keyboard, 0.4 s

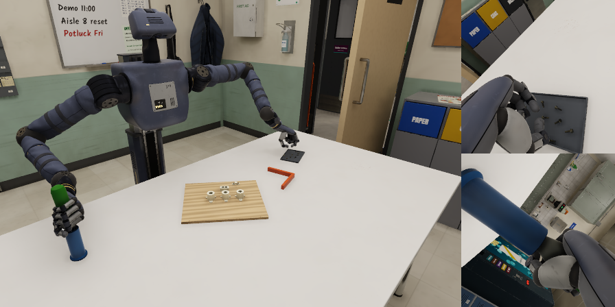R -473 488 591, -15 6 -99, 99 6 -14, 0, tips 35 65 101, 20 34 73, 6 34 74, -9 30 70, -21 29 69. L 308 574 1358, 11 98 -15, -98 8 -20, 3, tips 18 -34 106, 18 -60 108, 7 -44 75, -10 -40 66, -21 -39 59. Camera 624, 0 41 91, 100 0 0

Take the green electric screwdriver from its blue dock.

R> a3 r62 ring -2 0 1 L> r1 w1 x1
